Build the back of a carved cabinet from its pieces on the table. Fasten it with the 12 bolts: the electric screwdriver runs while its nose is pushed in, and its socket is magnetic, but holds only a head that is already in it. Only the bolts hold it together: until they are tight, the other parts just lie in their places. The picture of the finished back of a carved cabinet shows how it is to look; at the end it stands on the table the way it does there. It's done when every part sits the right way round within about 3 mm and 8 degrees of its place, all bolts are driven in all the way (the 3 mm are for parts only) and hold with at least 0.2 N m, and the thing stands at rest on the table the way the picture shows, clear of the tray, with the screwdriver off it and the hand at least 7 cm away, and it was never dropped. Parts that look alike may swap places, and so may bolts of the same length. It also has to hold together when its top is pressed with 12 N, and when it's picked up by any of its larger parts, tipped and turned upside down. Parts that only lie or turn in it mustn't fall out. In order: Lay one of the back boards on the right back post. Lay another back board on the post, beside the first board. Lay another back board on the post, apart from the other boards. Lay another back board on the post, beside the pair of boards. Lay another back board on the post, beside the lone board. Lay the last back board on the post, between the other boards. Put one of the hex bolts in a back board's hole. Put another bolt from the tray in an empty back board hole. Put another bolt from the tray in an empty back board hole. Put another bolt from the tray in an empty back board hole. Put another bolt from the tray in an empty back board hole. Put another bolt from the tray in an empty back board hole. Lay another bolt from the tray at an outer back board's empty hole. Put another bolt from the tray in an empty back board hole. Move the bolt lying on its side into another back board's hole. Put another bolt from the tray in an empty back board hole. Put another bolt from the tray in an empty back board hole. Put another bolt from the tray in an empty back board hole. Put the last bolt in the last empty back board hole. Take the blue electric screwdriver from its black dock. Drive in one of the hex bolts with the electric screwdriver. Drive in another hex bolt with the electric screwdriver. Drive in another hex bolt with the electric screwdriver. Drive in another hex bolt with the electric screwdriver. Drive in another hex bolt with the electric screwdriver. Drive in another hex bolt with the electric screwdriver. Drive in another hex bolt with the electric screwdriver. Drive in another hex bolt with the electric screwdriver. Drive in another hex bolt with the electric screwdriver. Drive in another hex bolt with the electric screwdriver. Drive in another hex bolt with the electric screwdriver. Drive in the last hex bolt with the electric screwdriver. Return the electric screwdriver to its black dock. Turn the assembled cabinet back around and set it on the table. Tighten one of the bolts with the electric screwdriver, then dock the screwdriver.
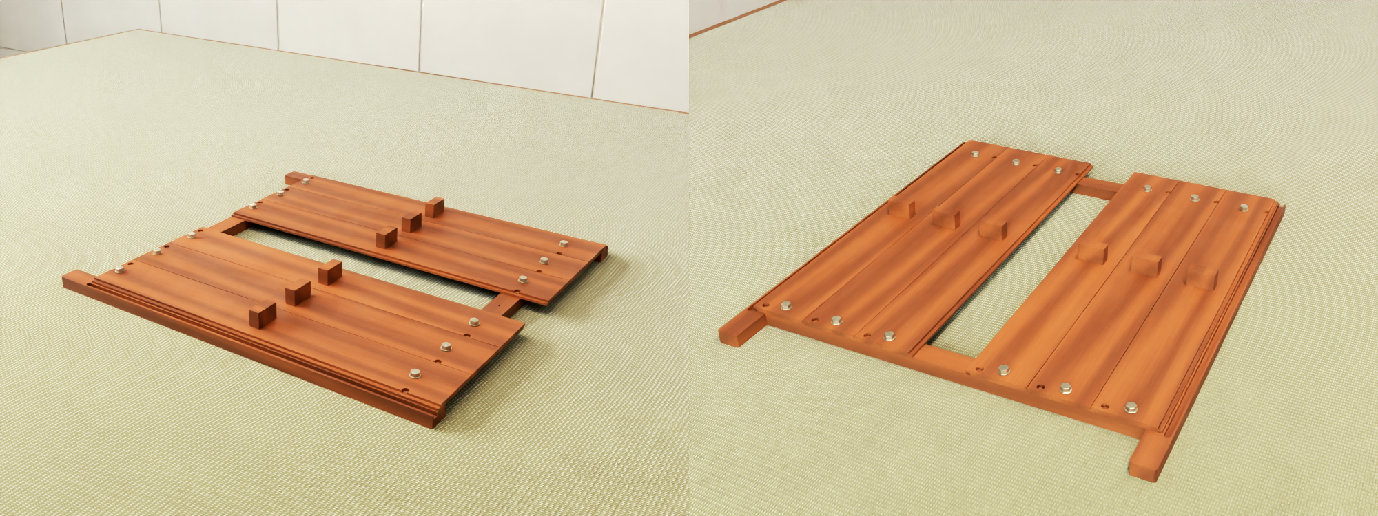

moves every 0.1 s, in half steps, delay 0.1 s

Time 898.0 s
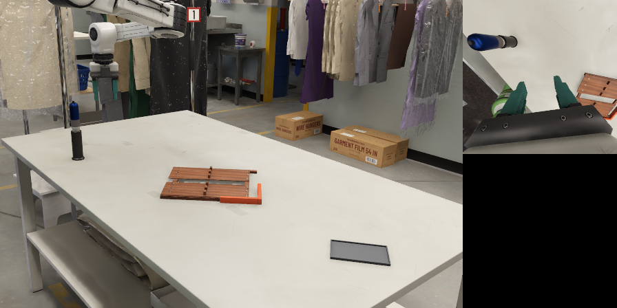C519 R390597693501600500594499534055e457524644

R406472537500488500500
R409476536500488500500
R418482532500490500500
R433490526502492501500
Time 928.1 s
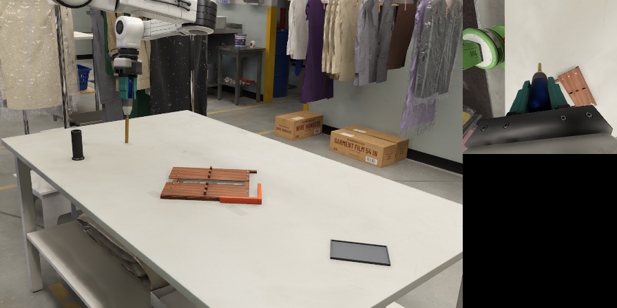C519 R414590666498599483549516586033e478519624

R415480568511528501500
R416482567509528500500
R411486567508528497500
R410490566509528496500e425504567
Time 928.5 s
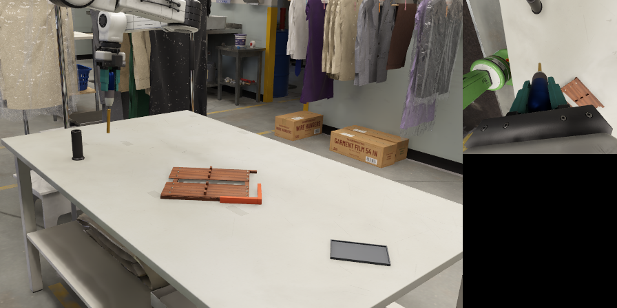C519 R397587679495599489564511576033e469519635

R409492567509528496500
R408494565508528497500
R409496563506526497500
R413500563507526495500
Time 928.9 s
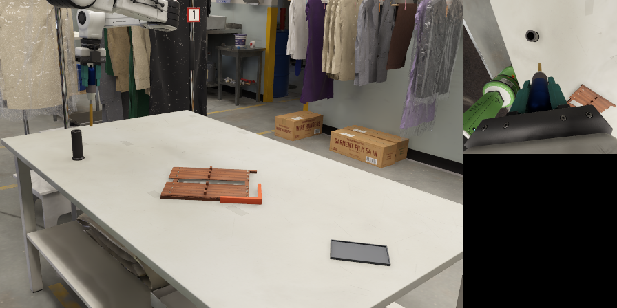C519 R377586693497600495579506561033e451519649

R419506560507524495500
R434520549505520496500
R452536536504514497500
R475556518504508497500
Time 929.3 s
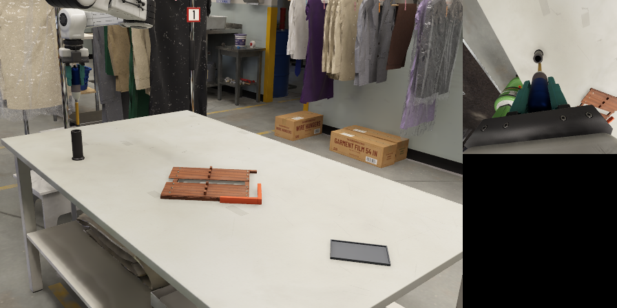C519 R361589704500600498588501548033e431519658

R492566507
R500568500
R501562498500500500500
R502552496
